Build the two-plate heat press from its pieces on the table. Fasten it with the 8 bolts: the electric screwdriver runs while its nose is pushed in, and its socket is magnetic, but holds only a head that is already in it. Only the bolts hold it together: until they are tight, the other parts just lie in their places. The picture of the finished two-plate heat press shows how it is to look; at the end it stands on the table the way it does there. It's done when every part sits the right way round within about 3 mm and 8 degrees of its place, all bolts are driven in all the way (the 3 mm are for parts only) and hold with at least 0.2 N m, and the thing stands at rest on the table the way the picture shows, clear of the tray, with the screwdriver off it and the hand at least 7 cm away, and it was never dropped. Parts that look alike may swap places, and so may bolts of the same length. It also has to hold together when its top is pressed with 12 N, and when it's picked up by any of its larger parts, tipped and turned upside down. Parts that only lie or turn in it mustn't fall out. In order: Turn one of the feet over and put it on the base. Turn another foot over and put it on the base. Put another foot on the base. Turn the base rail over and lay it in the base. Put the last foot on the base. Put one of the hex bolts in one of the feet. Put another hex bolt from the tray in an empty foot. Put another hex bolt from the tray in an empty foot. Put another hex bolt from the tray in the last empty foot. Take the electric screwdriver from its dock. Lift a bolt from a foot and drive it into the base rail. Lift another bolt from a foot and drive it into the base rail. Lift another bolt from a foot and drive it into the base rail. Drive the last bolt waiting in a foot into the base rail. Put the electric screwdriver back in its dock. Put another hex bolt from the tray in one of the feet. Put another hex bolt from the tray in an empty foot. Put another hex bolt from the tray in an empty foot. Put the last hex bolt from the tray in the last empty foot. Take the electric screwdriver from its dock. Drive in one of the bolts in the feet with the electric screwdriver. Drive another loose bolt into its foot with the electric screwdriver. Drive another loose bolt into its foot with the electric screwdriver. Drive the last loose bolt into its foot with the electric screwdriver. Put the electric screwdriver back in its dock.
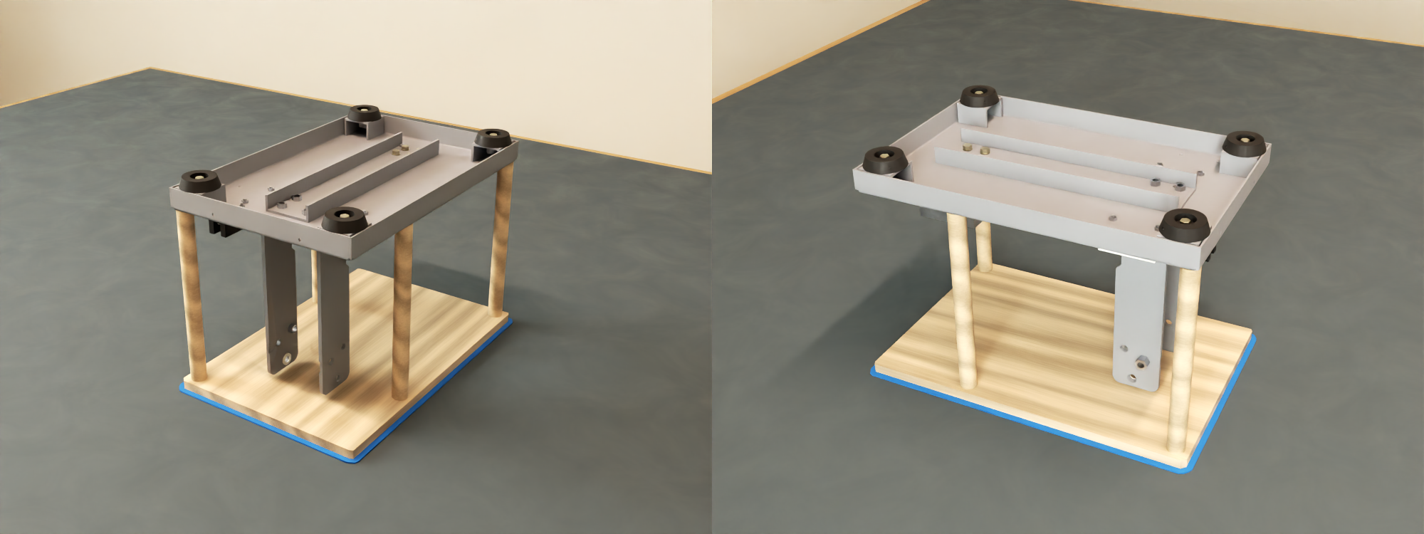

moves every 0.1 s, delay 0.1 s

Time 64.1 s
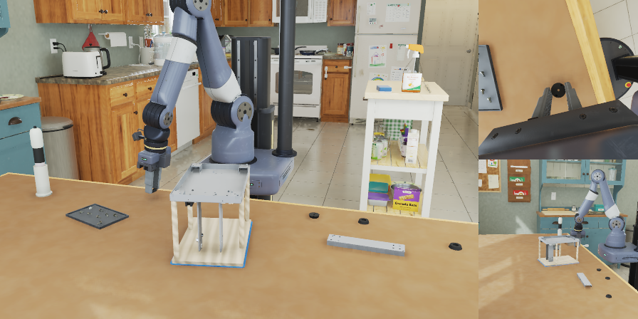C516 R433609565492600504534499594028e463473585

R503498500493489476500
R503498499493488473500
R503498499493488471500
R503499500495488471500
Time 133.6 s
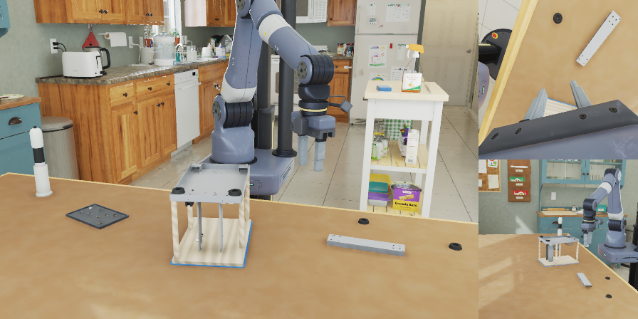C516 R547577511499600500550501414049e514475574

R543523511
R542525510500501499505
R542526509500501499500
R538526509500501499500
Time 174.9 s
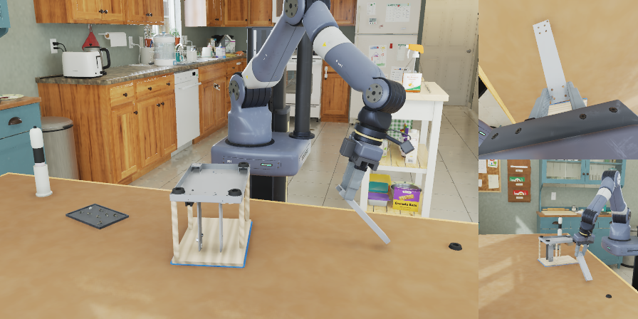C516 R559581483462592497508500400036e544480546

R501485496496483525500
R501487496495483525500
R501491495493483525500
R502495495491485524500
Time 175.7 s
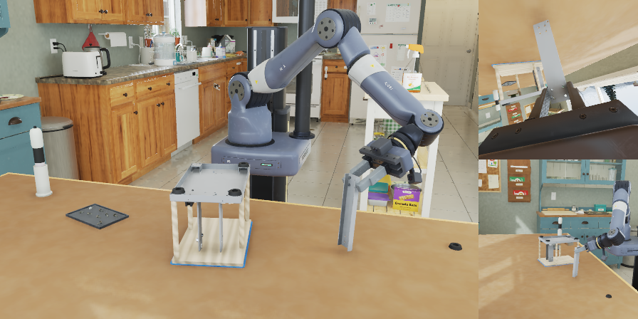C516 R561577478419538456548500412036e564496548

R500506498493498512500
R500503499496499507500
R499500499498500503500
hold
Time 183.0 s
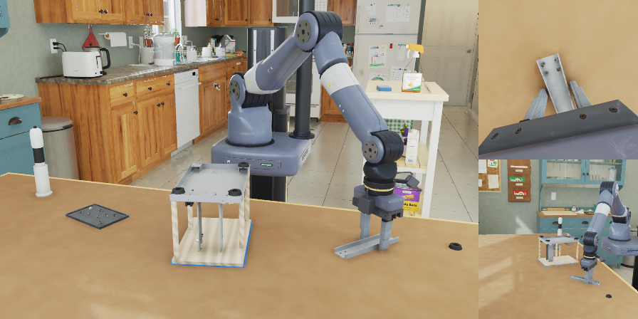C516 R576615485500600500550500414048e547495536

R494499497
R497499499
R497499500
R497499500
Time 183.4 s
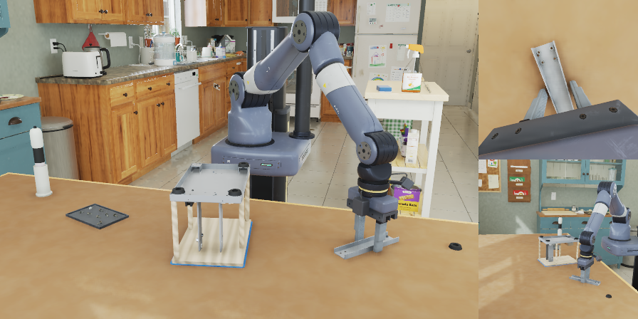C516 R574615484500600500550500414048e546495535

hold
hold
R500499500499500500460
R500499500499500500460
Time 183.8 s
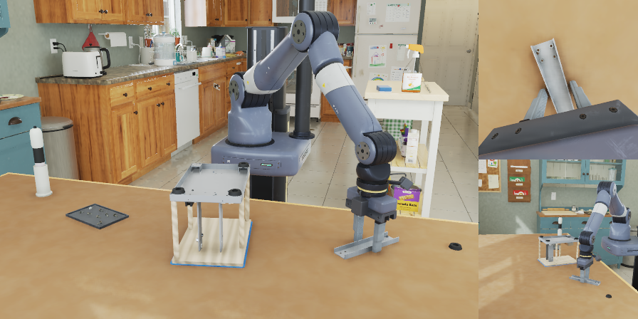C516 R573615484500600500550500414048e545495535

R500499501500500500460
R499499501500500500463
hold
hold
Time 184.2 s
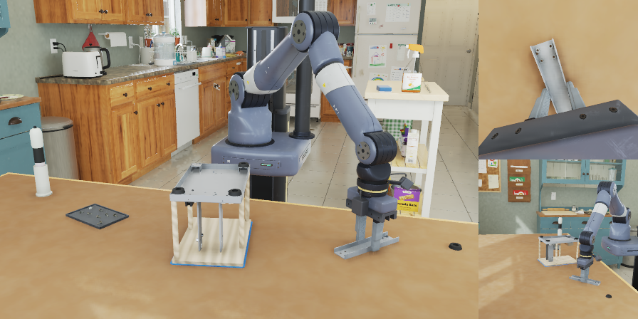C516 R573615484499600500550500414036e545495535

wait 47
R500493501500501500500
R500481500500502500500
R494471503500507500500
R483465508500515500500
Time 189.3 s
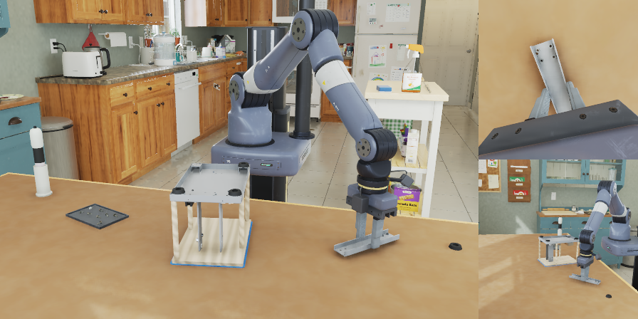C516 R573610484499600500548500412036e544490537

R473465513500521500500
R467464515500525500500
R465467517501527500500
R463466518501530500500
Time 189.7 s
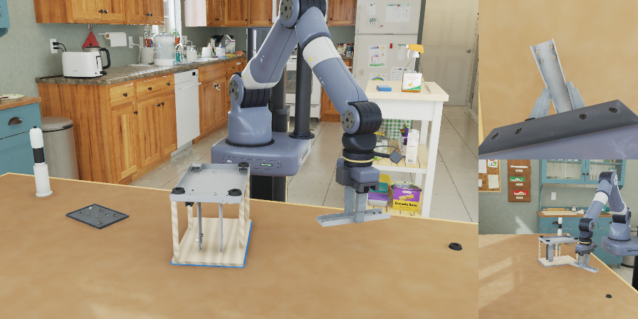C516 R562595489500600500517500401036e534475545

R463468518500531500500
R463469517500531500500
R461468517501533500500
R460469515501533500500
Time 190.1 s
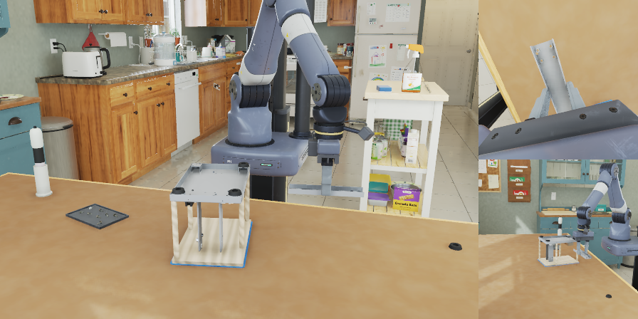C516 R546582496500600500471500404036e524464556

R459472512500533501500
R458476510500533501500
R456479507501533500500
R453481503501532500500
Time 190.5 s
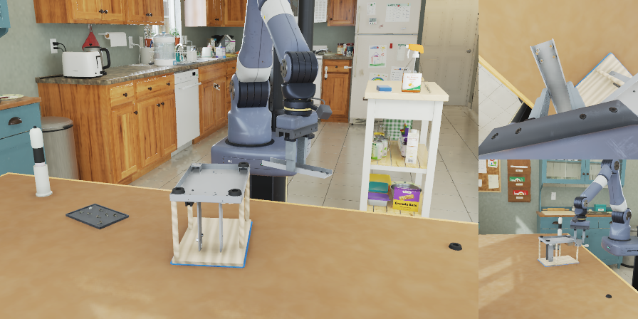C516 R528571501500600500428500431036e514457566

R452486499500531500500
R449490494500531501500
R450495490500529501500
R451498487500527501500
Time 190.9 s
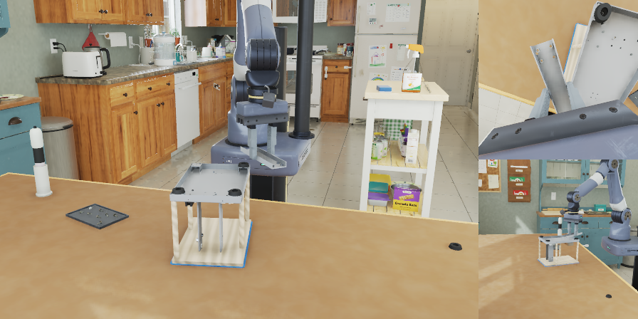C516 R504565499500600501403500476036e506456567

R456501487500524500500
R462502489500520500500
R471504492499514501500
R481506495499508501500
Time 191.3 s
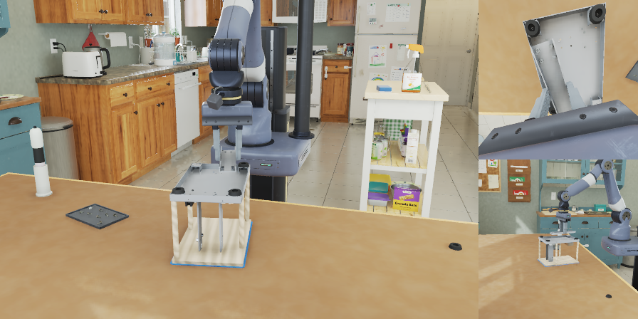C516 R489566495500600501400500504036e500459562

R489507498500504500500
R494504500500502500500
R497501500
hold
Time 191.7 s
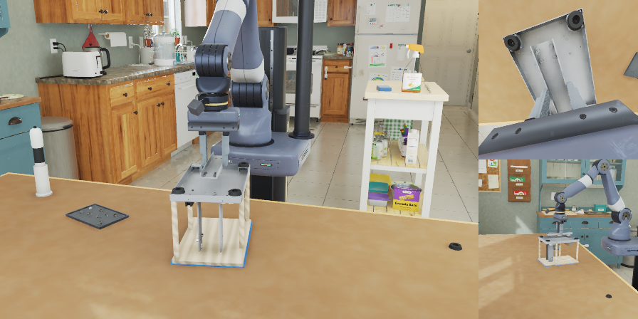C516 R485569493500600500401500510036e498460560

hold
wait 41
R500503501
R500510502
R499516502500499500500
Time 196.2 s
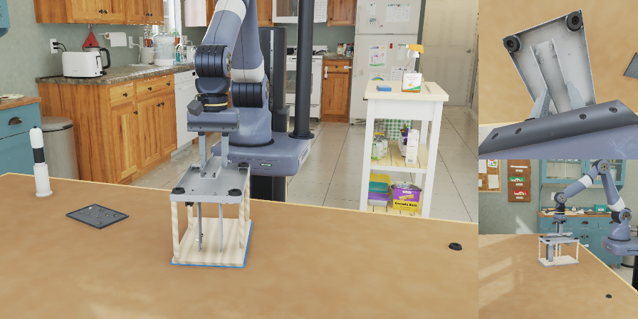C516 R485570493500600500401500510036e498460559

R499516502
R500512501
R500508501
R500505501
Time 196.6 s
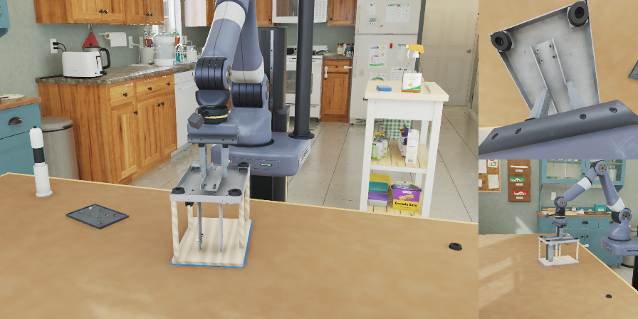C516 R485577494500600500400500509036e497462556

R500503501
R500502500
hold
R500499501
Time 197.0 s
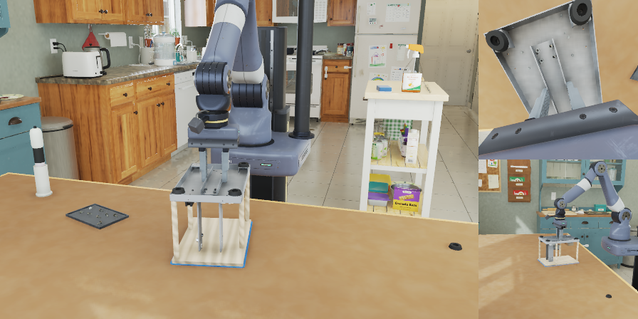C516 R485578493500600500400500509036e497463555

R500499502
hold
R499500501
hold
R500500500
hold
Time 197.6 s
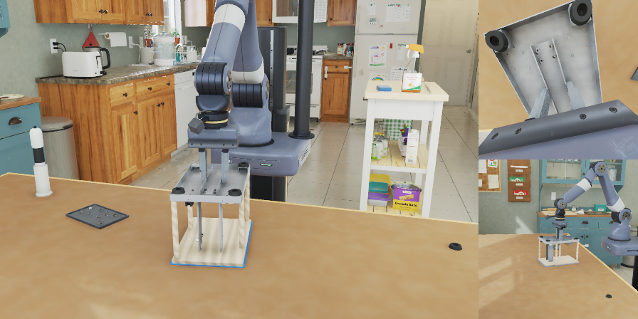C516 R485578493500600500400500509036e497463555

R500501501
R500501502
R500501502
hold
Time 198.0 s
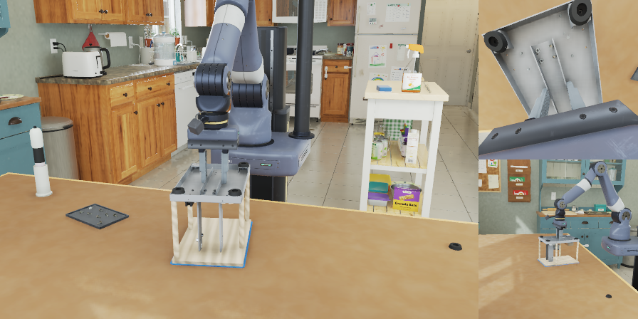C516 R485579493500600500400500510036e497463555

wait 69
R500500502500500500514
R500500502500500500512
hold
hold
hold
hold
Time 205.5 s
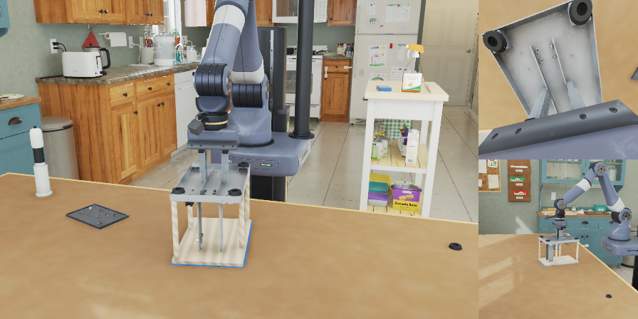C516 R485579493500600501400500510038e497463555

hold
R500499500
R500498500
R500489500
R501476500500499500500
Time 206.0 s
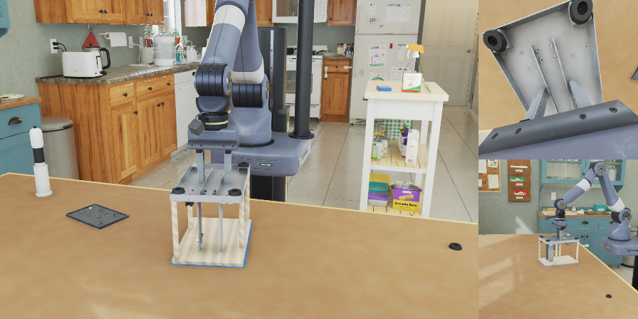C516 R485578493500600501400500510048e497463556

R505465500500497500500
R512462500500496500500
R528473499500495500500
R543488497500494500504
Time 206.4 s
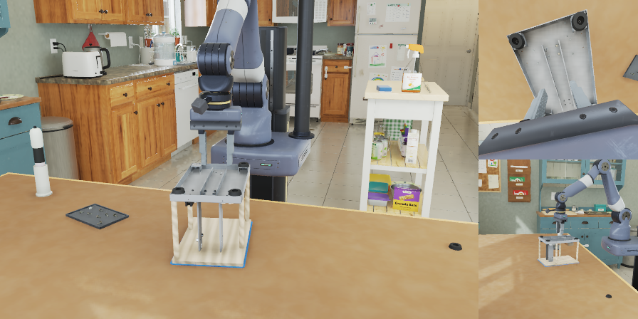C516 R489564493500600500400500505048e501458563

R549500496500493499500
R549505496500493499500
R550507497500493500497
R550508497500493500500
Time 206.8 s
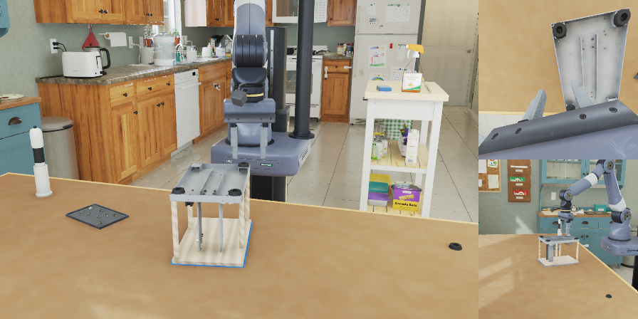C516 R510564491500600500400500495052e509459561

R551509497500493499500
R551509497500493499500
R552509496500492499500
R551509496500492499500
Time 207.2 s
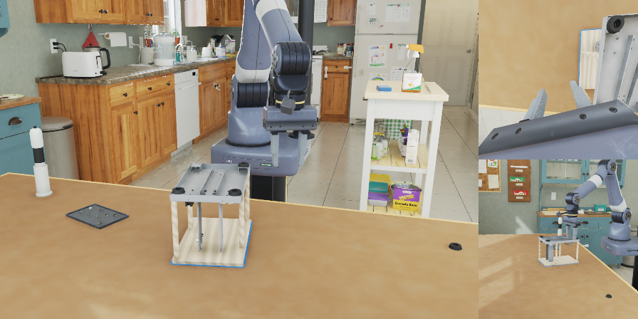C516 R535569489499600501402500482049e519462557

R550509496500492500500
R551509497499492500500
R550508497499492499500
R551508497500492499504
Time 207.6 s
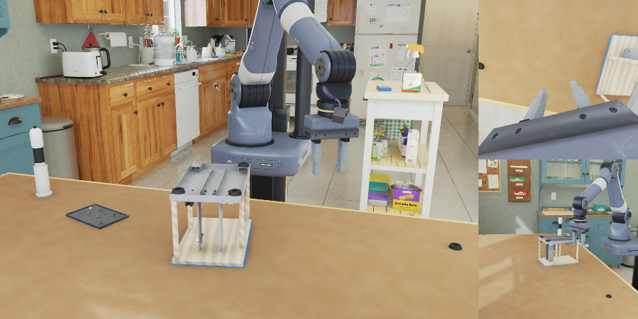C516 R555573487499600500404499472049e530468552

R550509497500493499500
R550509497500493499500
R549508497500492499497
R551509497500492500500
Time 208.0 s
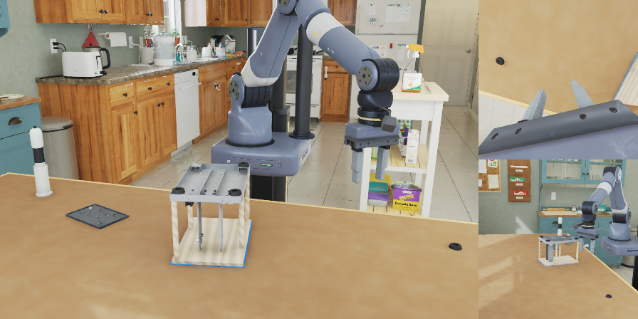C516 R580577486500600501408500460052e542476548

R550510496499493500500
R550510496499493499500
R550511496500493499500
R549513496500493499500
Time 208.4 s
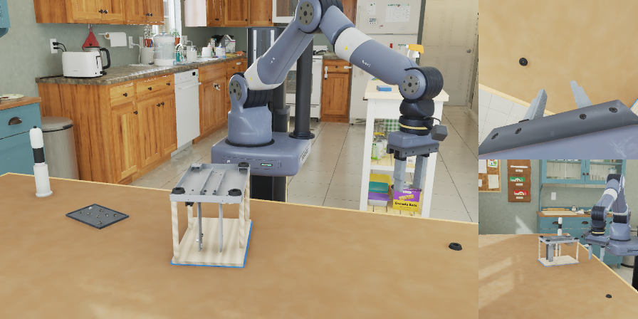C516 R599581484499600500413499451050e554489545

R547518496500494500500
R542522497499494500500
R534527499499495499500
R524530500500496499500
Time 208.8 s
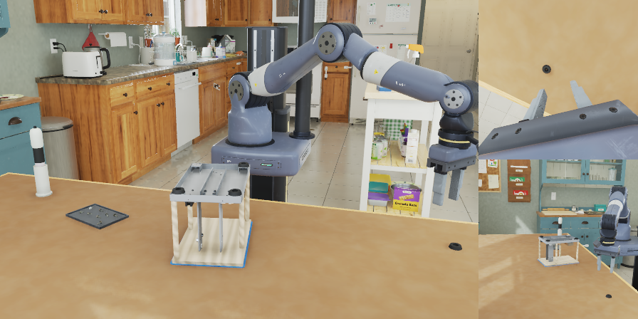C516 R619590482499600500418499443050e566508542

R512527499
R504521500500499499500
R500512501499499499500
R499506501
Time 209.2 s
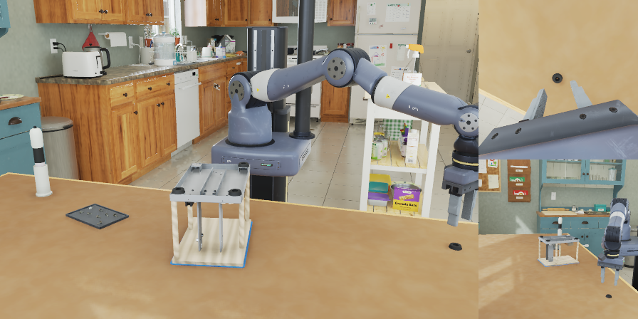C516 R624601482500600501419500441050e568517541

hold
hold
hold
hold
hold
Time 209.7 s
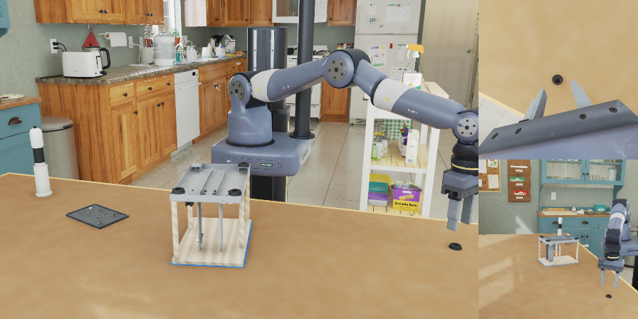C516 R624602482500600500419500441050e568517541

hold
hold
R499499501
hold
hold
hold
R499499501
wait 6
R499499501500500500493
R499505502
R499515502500500500489
R500523503
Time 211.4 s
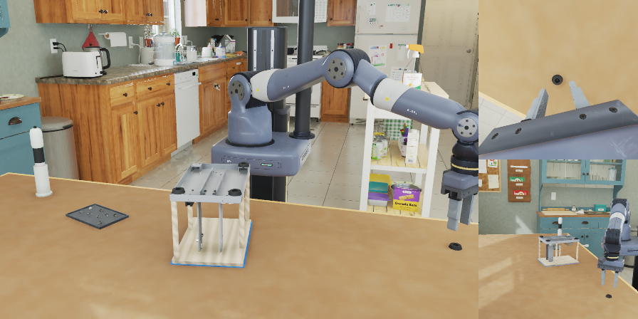C516 R624603482500600500419500441039e569519541

R500526502
R500521501
R500514501
R500508501
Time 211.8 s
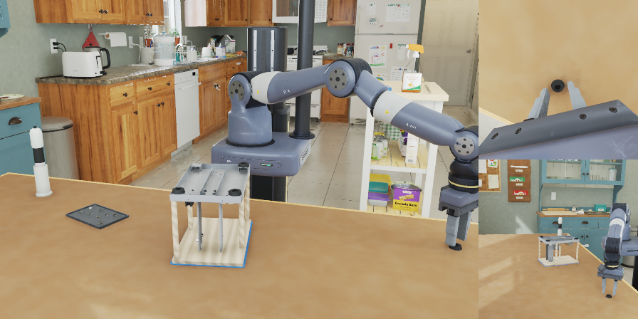C516 R624613482500600500419500441038e570525540

R499505502
R499502501
R499501501
R500501501500500500462
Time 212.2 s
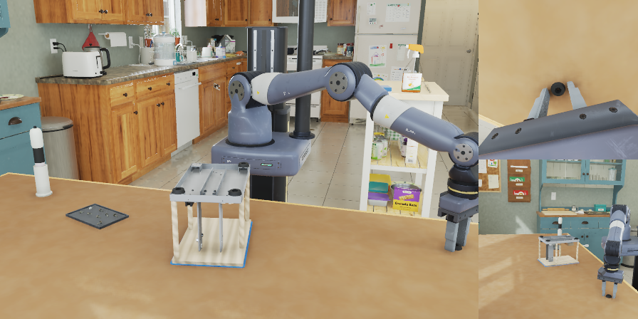C516 R624616483500600500419500441038e570526540

hold
hold
hold
hold
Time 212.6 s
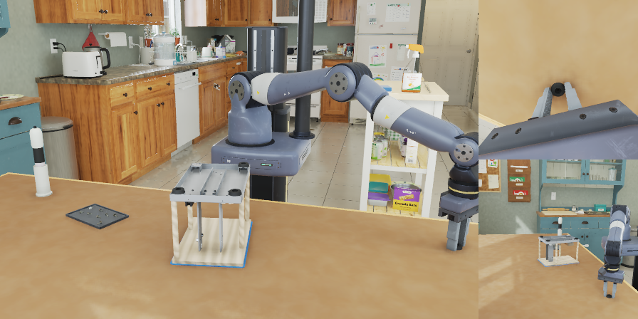C516 R625616483500600500420500441028e570526540

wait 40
R498497499
R497487499
R494475502
R482468508
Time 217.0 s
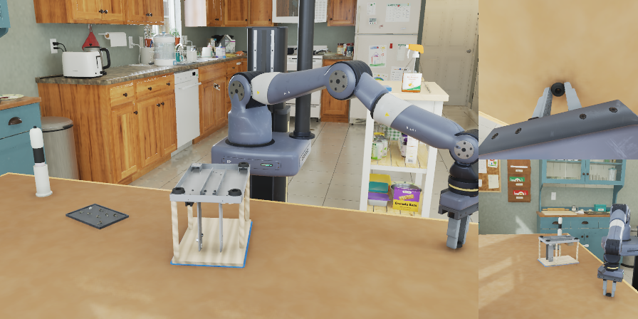C516 R624610483500600500419500441028e569521540

R470470514
R462472517500499500500
R457474518
R456476518
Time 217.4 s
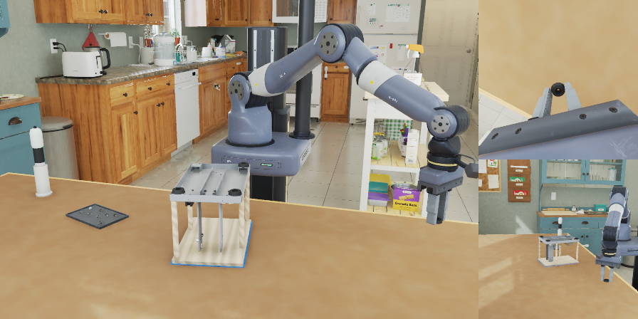C516 R609599489500600500420500440028e560496544

R456476518
R457477518501499501500
R456477518
R456477519
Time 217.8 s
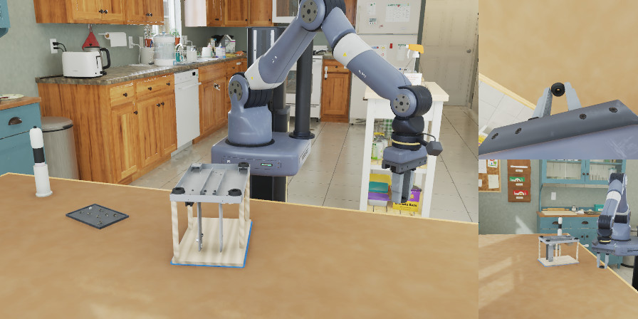C516 R590589497500600500421500439028e549478551

R457477519500499500500
R457477519
R455477519
R455478518500499501500
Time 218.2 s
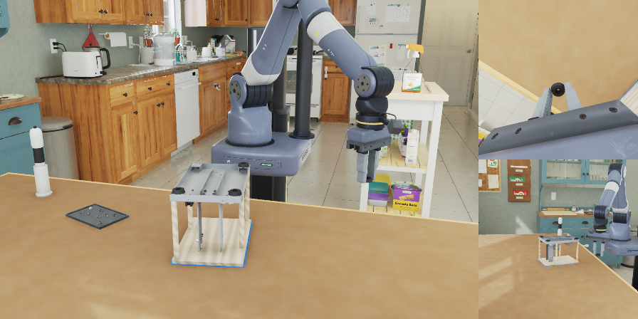C516 R571579505500600500421500438028e536465560

R455479517
R455481516501499501500
R453483515
R452485513
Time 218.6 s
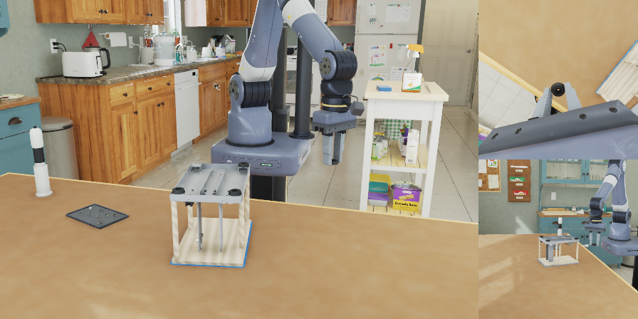C516 R551571512500600500422500437028e524456570

R452486512500499500500
R450488511
R450490508
R450492506500499501500
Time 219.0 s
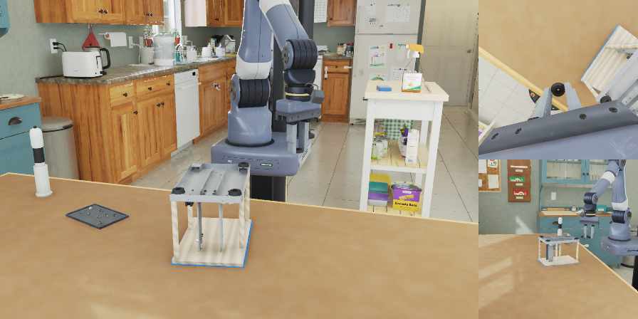C516 R527565517500600500423501436028e514452579

R448494505
R449496504500499501500
R447498503
R447499502
